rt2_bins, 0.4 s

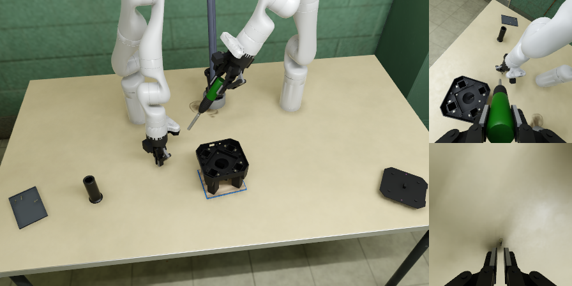R 345 -249 38, 4 -6 -100, 81 59 0, 10. L 359 -23 384, -1 -51 -86, -88 -40 25, 31. Camera 1292 -143 1121, -68 7 -73, 12 99 -1

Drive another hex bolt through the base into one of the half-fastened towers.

0 129 128 121 128 128 119 225 128 128 128 128 128 128 193
